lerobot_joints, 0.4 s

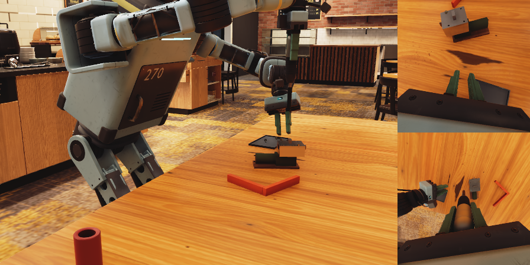R joints 127 -3 -75 64 93 -107 37, 522 59 314, -1 -1 -100, 52 -85 0, 32. L joints 82 55 -71 117 72 -54 147, 480 152 67, 25 -53 -81, -97 -6 -25, 21. Torso joints 397. Base. Camera 853 -1081 369, -48 85 -24, 87 49 -1
{"right_j1.pos": 127.2, "right_j2.pos": -3.4, "right_j3.pos": -75.3, "right_j4.pos": 63.8, "right_j5.pos": 93.2, "right_j6.pos": -107.5, "right_j7.pos": 37.5, "right_grip.pos": 29, "left_j1.pos": 81.8, "left_j2.pos": 55.3, "left_j3.pos": -70.9, "left_j4.pos": 117.2, "left_j5.pos": 71.9, "left_j6.pos": -53.8, "left_j7.pos": 146.8, "left_grip.pos": 19, "t1.pos": 397.1, "forward.pos": 0.0, "left.pos": 0.0, "turn_left.pos": 0.0}

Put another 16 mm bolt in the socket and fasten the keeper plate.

{"right_j1.pos": 126.7, "right_j2.pos": -3.5, "right_j3.pos": -75.5, "right_j4.pos": 63.8, "right_j5.pos": 93.1, "right_j6.pos": -107.2, "right_j7.pos": 37.4, "right_grip.pos": 0, "left_j1.pos": 90.0, "left_j2.pos": 59.1, "left_j3.pos": -76.4, "left_j4.pos": 118.7, "left_j5.pos": 74.8, "left_j6.pos": -78.2, "left_j7.pos": 122.6, "left_grip.pos": 16, "t1.pos": 402.0, "forward.pos": -0.1, "left.pos": -0.1, "turn_left.pos": 0.0}
